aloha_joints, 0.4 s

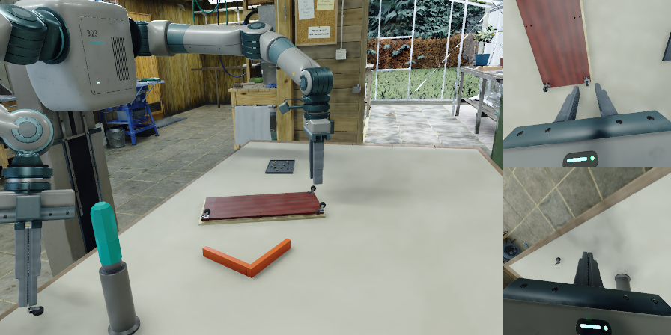R joints 53 89 -85 127 -131 76 -93, 382 -577 813, 11 -35 -93, 62 75 -21, 0. L joints 88 7 -112 59 -80 69 -109, 729 36 823, 0 0 -100, -36 93 0, 38. Torso joints 713. Base. Camera 882 -897 1156, -33 89 -30, 94 33 -5
[1.527, 0.127, -1.958, 1.032, -1.403, 1.206, -1.894, 0.30, 0.934, 1.546, -1.486, 2.214, -2.294, 1.327, -1.622, 0.00, 0.713, 0.000, 0.000, 0.000]

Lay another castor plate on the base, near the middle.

[1.554, 0.219, -1.896, 1.196, -1.375, 1.140, -1.820, 0.31, 1.015, 1.450, -1.378, 2.198, -2.000, 1.337, -1.807, 0.00, 0.713, 0.000, 0.000, 0.000]
